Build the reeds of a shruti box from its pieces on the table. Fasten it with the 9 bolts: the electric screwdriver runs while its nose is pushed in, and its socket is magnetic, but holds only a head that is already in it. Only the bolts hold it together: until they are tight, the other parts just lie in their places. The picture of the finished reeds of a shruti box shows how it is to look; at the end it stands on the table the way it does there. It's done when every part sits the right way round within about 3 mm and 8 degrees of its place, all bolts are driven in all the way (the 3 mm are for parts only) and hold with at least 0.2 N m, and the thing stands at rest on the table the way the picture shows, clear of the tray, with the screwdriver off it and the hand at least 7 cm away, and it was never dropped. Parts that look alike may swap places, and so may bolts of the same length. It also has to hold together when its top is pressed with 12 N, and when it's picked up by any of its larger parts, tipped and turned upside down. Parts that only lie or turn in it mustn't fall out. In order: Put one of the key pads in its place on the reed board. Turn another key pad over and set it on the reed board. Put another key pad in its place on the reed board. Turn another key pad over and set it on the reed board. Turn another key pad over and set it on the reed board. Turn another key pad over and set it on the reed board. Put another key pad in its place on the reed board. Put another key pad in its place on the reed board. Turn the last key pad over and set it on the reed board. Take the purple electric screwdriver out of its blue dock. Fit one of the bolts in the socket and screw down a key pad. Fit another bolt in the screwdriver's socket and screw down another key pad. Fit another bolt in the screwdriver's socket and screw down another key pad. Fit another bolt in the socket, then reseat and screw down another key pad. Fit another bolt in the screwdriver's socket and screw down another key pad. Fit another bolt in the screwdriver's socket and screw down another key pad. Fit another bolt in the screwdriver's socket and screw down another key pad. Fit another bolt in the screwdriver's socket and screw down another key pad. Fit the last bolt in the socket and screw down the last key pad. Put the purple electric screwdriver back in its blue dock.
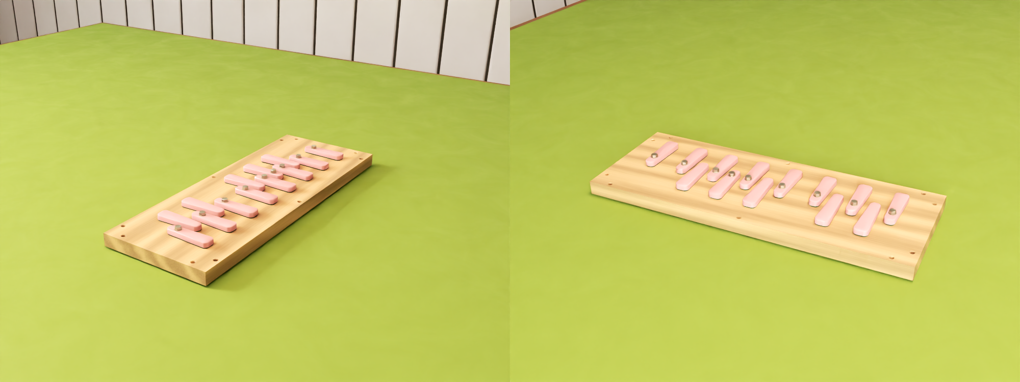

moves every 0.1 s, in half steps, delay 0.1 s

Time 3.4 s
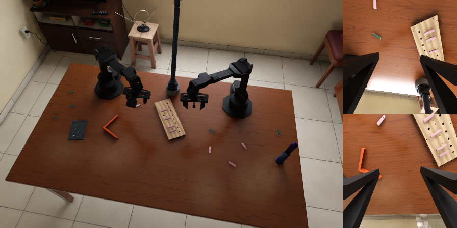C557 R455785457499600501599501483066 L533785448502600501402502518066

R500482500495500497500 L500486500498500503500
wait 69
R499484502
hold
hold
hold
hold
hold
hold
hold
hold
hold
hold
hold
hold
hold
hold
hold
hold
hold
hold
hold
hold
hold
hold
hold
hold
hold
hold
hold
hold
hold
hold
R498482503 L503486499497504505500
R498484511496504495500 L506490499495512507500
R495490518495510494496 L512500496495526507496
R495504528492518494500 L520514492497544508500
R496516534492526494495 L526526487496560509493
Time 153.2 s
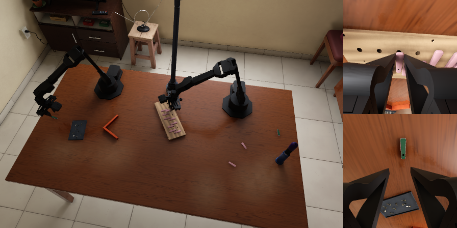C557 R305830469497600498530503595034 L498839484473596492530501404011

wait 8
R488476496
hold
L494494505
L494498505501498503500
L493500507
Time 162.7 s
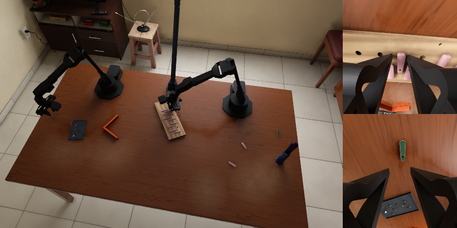C557 R305829469496600498533503594034 L497842485472596492531501405024

R496506499496554499503 L515406506
R494508501496570499500 L522406508
R494508501496582499496 L525422505500502507500
R495508504494588498500 L520442506
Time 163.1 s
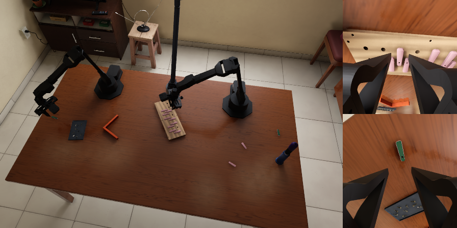C557 R305831469496600498560504580037 L501833485471595492531502405027

R494510505494590498500 L513454506499502504503
R492510504494592498500
R491510506494592498500 L501470506500502507495
R494510505497592498500
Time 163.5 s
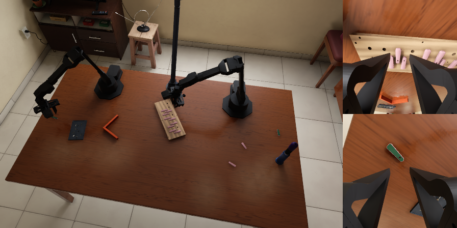C557 R304833469497600498592504540031 L503830486472596492530501405030

R494510505497592498500
R494512505496592499503
R494510505496590499500
R492510504496590499495
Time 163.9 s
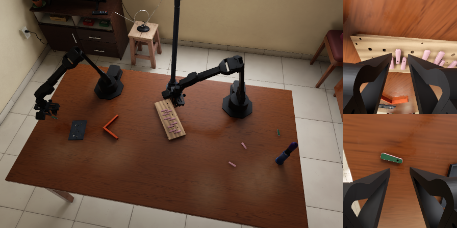C557 R304836470497600498599503488034 L504830486472596493530501405025

R492510504496590499494
R492510504496592499500
R494510505496592499500
R494510505496592499500
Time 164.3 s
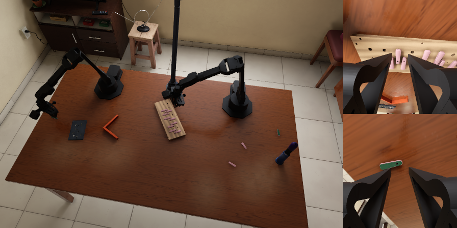C557 R304838470497600498580501440028 L504830486472596493530501405025

R494510505496590499500
R492510504496590499500
R492510504496590499503
R492508504496592499500
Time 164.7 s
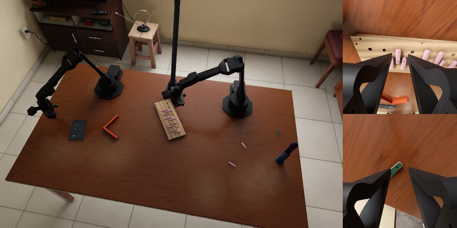C557 R303841471497600498540499408028 L504830486472596493530501405025

R493508507496590499495
R493508507496582499500
R494506505496572499500
R492504504497558501500
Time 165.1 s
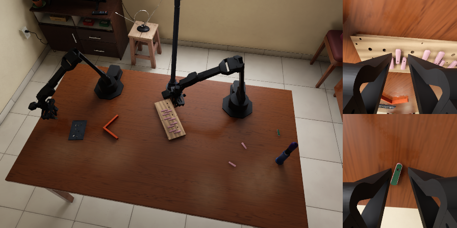C557 R303843471497600498492498400026 L504830486472596493530501405025

R493502503497544501500
R493500503497530501500
R493498503499518502500
R495496504499512502500
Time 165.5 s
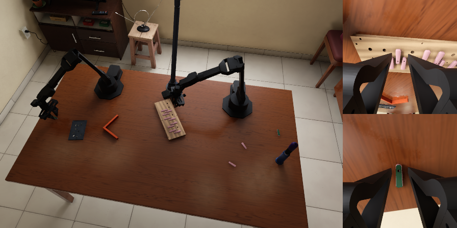C557 R303844471497600498469497405026 L504830486472596493530501405025

hold
hold
hold
hold
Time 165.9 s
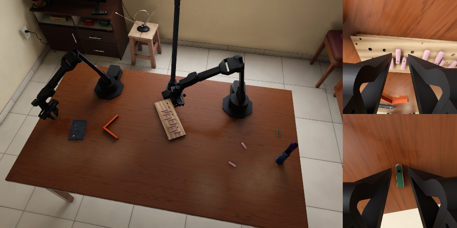C557 R303845472497600498466497406026 L504830486472596493530502405025

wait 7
R494492501
R494494501
R495500504
R494504505
R495508507
R495506507
R494502505
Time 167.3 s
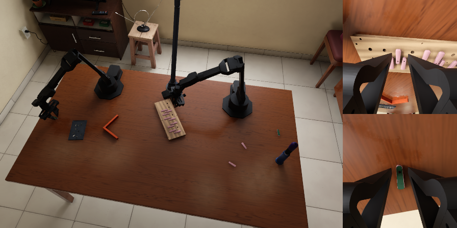C557 R303846472497600498465497406026 L504830486472596493530502405025

hold
hold
hold
hold
R493494503499500502474
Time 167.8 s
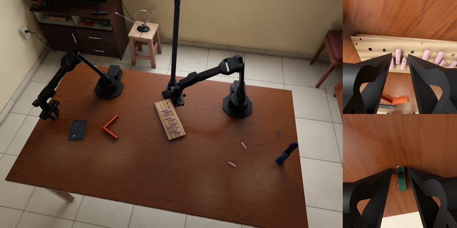C557 R303847472497600498465497406026 L504830486472596493530502405025

hold
hold
R493494503
hold
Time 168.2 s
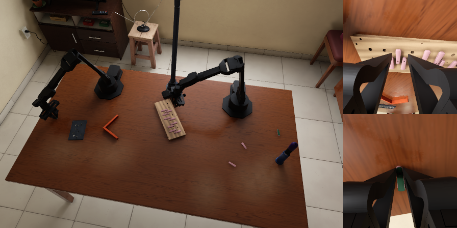C557 R303847472497600498466497406010 L504830486472596493530502405025

hold
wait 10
R492480502498502503500 L491464503
R487454498495500507500 L489450502
R486422495494500508500 L489426502503496509500
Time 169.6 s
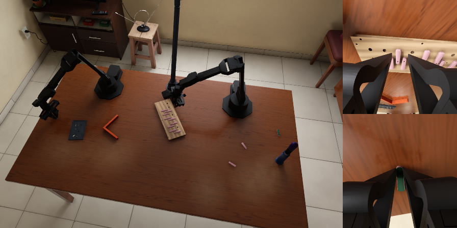C557 R303847472497600498466498406010 L504830486473596493530501405025

R486386495493502510500 L491400499510488510500
R487356491492500509500 L501410498523474506500
R491342484492498509500 L514454497538456497500
R511350466488488504500 L523492499549442492500
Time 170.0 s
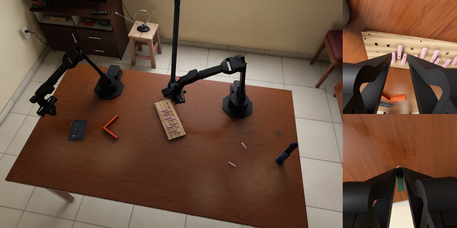C557 R303832472497600498466497406010 L506822487475597500540510409025

R538376438482472498500 L523504501556434490500
R570420412478456490500 L521508505558432489500
R596468396477446484500 L517508507560430490500
R611494392475442480500 L512504508560430490500
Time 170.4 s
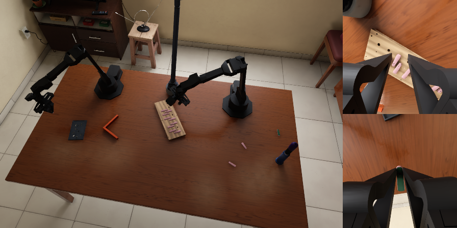C557 R312821463505599491483492402010 L509824487478595521571531436025

R617502396472442481500 L505498506560430490500
R623504402472444481500 L501490503561432489500
R627500408472446481500 L497484498561432489500
R632494411470446480500 L492478494561432489500
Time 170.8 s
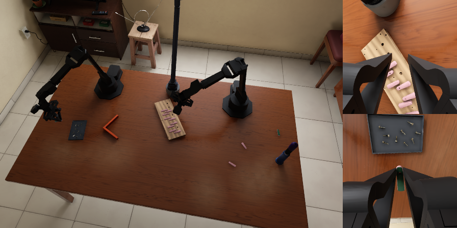C557 R330822448520596481513478403010 L510824488472587541590539479025

R635494416469446481500 L486474488563432490500
R638492423468448480500 L481472485562434491500
R639490428468450480500 L479468478563434493500
R643486433466450479500 L479462471563434493500
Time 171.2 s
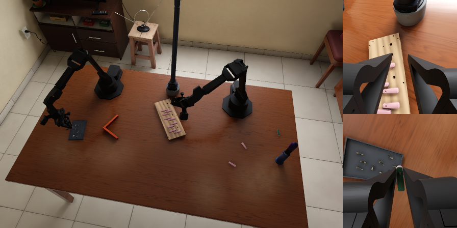C557 R351822435537589474538460416010 L508821486459572556591532525025

R647482441465452481500 L477458463565434494500
R649480449465452481500 L477456453567436495500
R650478455463454479500 L475454444567436495500
R648478461463454479500 L477452435567436498500
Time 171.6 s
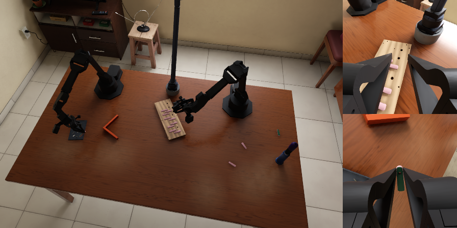C557 R374821427553580471553442438010 L505816480441554561576512563025

R648478466461456478500 L479448428568436500500
R649476471461458478500 L485448419569438502500
R651474475461460478500 L489448410568438503500
R652470481461462478500 L494448399569440506500
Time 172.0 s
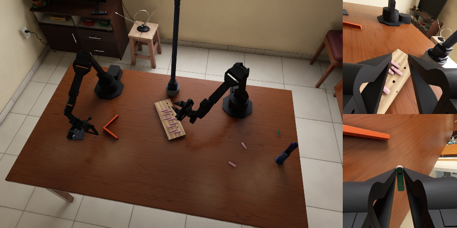C557 R396818422568567471558426466010 L502810469422534553551483585025

R652468488460464477500 L497446391569440509500
R650466497458464476500 L503448386570440512500
R650466504458466476500 L513452383567442515500
R650464511458470476500 L514456388560448515500
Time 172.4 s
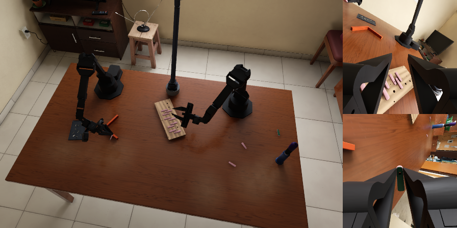C557 R419815421581552474553415496010 L503803452407514534524451584025

R650466515459472474500 L506456400549454517500
R649464523459474474500 L493462425536466515500
R648462529459476474500 L477474460
R647460533458478476500 L471482485
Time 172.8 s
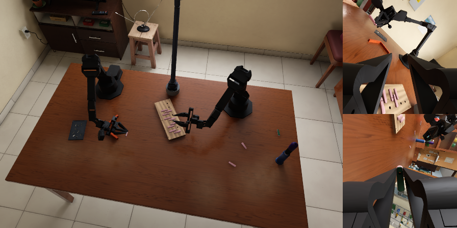C557 R442811424591536477541412523010 L503799439401502516511434574025

R646460538458482476500 L471482500
R646464542458484476500 L478480504
R644468548458486476500
R640472555460490477500 L491482499499500504500
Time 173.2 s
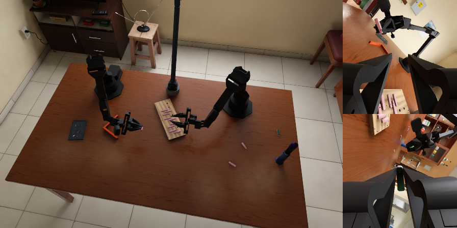C557 R465807431596520481527417548010 L500799439401501515510433573025

R632474559460492480500 L492482497
R618478562464496482500
R598482558471498485500
R576486548479500488500
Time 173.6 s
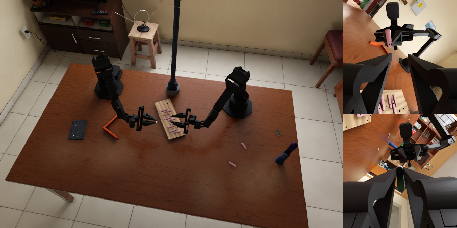C557 R485805440598507482517427566010 L500799439401501515510432573025

R552488533484500491500
R533488523
R521488515492502494500
R515488510
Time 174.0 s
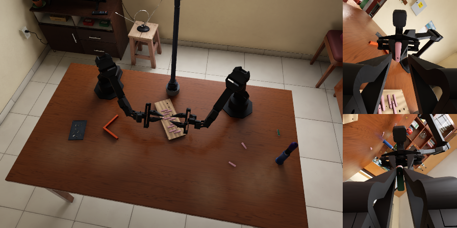C557 R491804445598503482515431571010 L500799439401501515510432573025

hold
hold
hold
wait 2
R503486502
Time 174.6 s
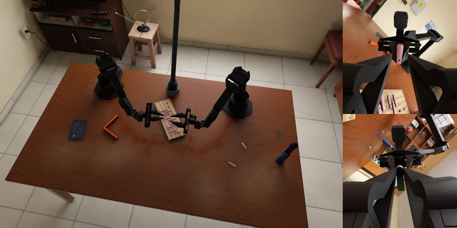C557 R492804445598503481516431571010 L500799439401501515510432573025

R503478502495500497500
R502472501
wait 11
L488480499
L477480501
L469478503497502505500
L463478504
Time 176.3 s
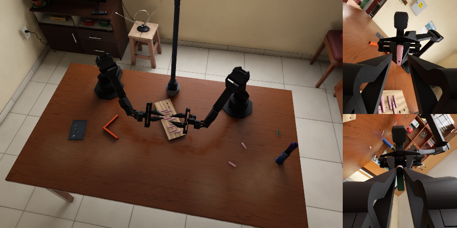C557 R492804445598503481516431571010 L498799439401501515510433573025

L466476503
L473478501
L480478501
hold
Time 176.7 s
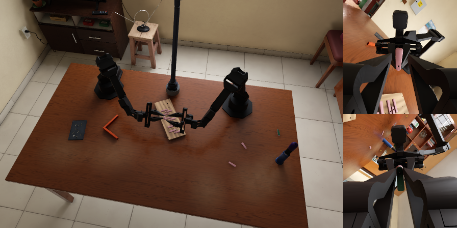C557 R492804445598503481516431571010 L494799440401501515511433573025

hold
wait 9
L491478499
L488478499
L483480500
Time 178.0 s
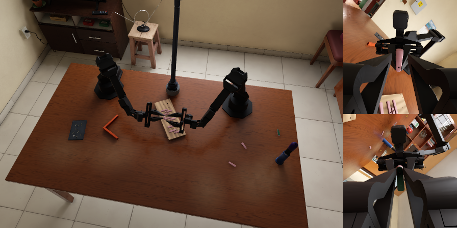C557 R492804445598503481516431571010 L494799439401501515510433573025

L479480502
L476480503
L479480502
L483480500
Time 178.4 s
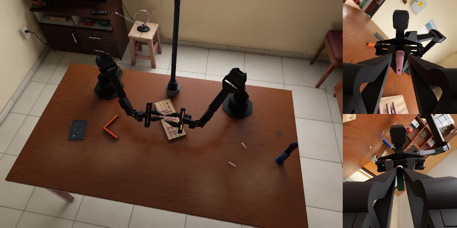C557 R492804445598503481516431571010 L491799440401501515511433573025

hold
hold
hold
hold
L493478500498500503474
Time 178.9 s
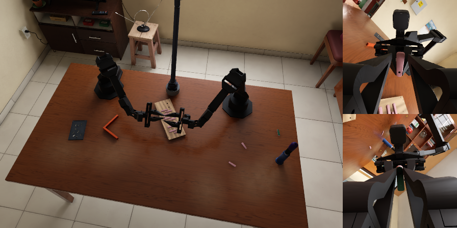C557 R492804445598503481516431571010 L490799440401501515511433573025

hold
hold
hold
R503470502495498494500
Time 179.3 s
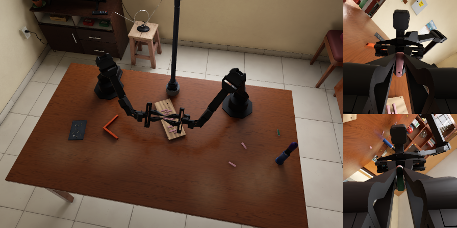C557 R492804445598503481516431571010 L490799440401502515510433573011

hold
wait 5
R503470502495498494518
hold
hold
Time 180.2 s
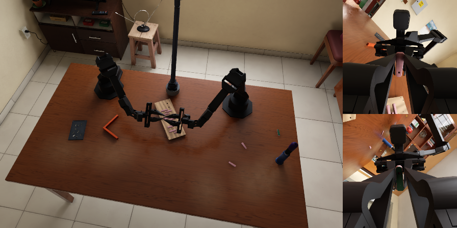C557 R492804445598502481515431571024 L490799440401502515510433573011

hold
L496478502
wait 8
R492472502493500495500 L509474501495500507500
R476470503 L526468501
R451470515494496498500 L546468507487506505500
R424466526497490501500 L564468517475514505500
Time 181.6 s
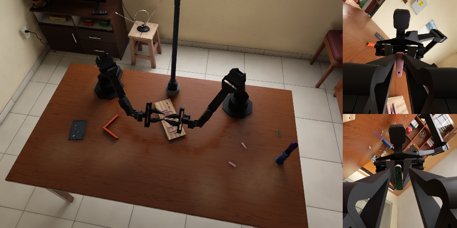C557 R491805446598503482515431571028 L491800440401502516510433573011

R421462545503478509500 L546480546460528502500
R433464566508466520500 L511498583447544500500
R444474581512458535500 L483508612435558499500
R444492588512456547500 L470510628428564502500
